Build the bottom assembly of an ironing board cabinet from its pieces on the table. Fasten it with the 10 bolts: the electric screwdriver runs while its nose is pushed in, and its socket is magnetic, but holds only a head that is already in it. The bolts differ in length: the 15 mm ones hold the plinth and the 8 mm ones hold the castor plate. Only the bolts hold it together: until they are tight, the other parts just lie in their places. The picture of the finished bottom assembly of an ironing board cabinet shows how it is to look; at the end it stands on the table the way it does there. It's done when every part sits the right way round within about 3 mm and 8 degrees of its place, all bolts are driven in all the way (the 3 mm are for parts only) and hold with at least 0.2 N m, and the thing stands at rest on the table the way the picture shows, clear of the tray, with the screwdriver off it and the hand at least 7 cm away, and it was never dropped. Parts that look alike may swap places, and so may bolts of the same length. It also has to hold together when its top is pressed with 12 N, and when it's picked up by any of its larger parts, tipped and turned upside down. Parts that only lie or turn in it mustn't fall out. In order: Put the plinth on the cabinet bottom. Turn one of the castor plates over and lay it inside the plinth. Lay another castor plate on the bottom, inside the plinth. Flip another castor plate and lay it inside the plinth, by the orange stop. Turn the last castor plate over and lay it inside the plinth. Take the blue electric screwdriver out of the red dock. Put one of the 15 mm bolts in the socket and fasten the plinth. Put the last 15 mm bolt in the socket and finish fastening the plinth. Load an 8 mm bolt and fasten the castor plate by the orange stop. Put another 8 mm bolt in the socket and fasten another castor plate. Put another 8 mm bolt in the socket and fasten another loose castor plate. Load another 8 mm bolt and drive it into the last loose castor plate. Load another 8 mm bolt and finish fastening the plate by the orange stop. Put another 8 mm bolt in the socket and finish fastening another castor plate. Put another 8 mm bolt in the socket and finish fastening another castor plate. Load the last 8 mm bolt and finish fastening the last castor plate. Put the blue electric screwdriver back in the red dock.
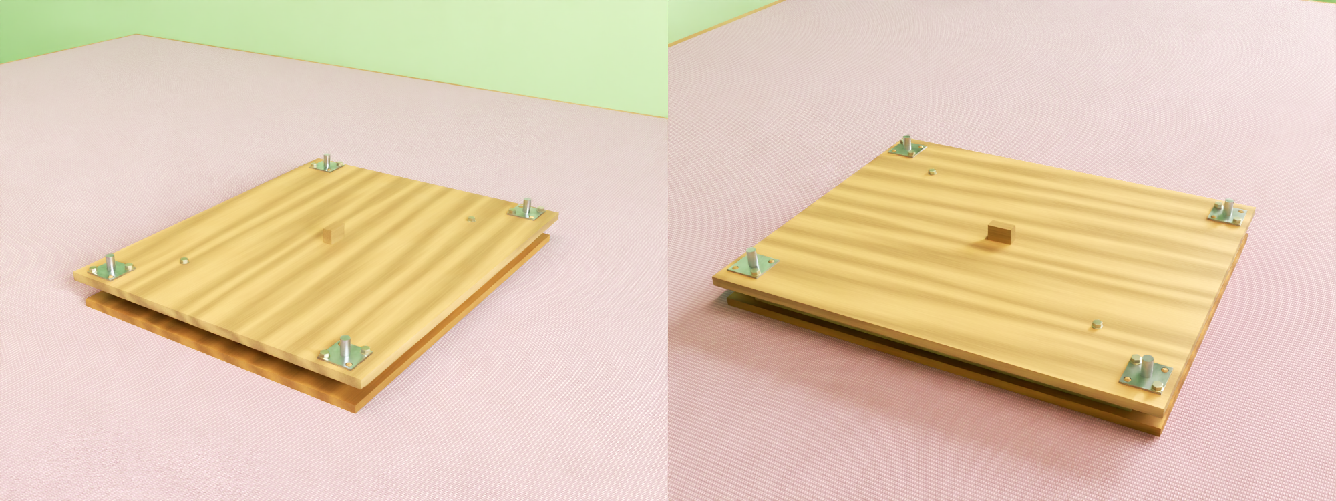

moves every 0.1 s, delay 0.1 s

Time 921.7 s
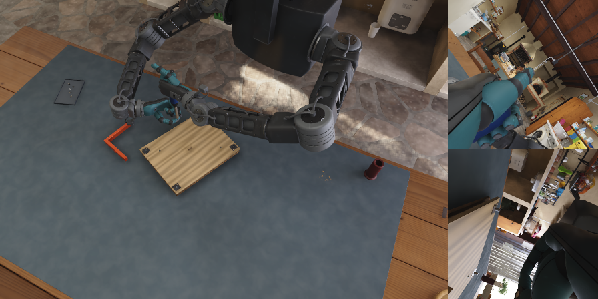C557 R454762452580521444558495581000t517540606i519551607m507543567r490542560e422733542 L451707468489494599599504511000t565404579i522466569m505465571r489468569e557684387

hold
hold
L502499501
L507499504
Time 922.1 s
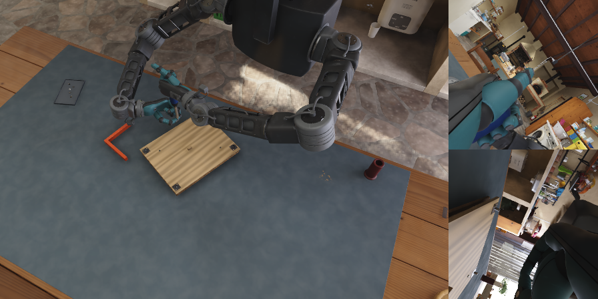C557 R454762452580521444558495581000t517540606i519551607m507543567r490542560e422733542 L451707468489494599599503511000t565404579i522466569m505465571r489468569e557684387

L511500506
L512500506
L509500505
hold
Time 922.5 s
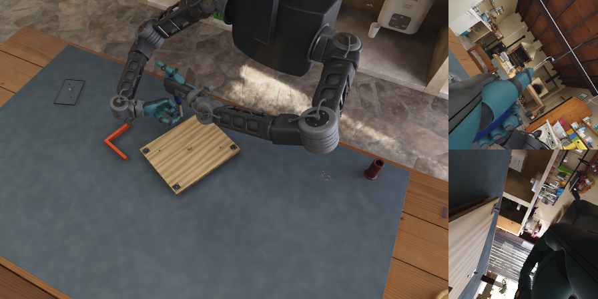C557 R454762452580521444558495581000t517540606i519551607m507543567r490542560e422733542 L456707470489494599599503511000t565404579i522466569m505465571r489468569e560686386

hold
hold
hold
hold
hold
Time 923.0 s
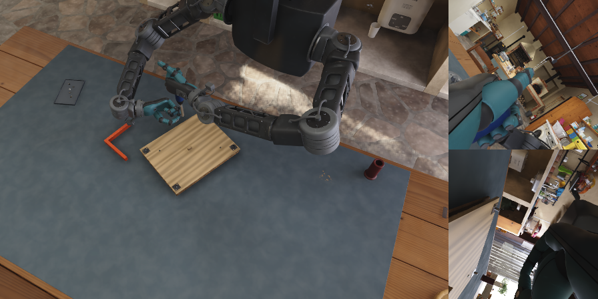C557 R454762452580521444558495581000t517540606i519551607m507543567r490542560e422733542 L456707470489494599599503511000t565404579i522466569m505465571r489468569e561686386

hold
hold
hold
hold
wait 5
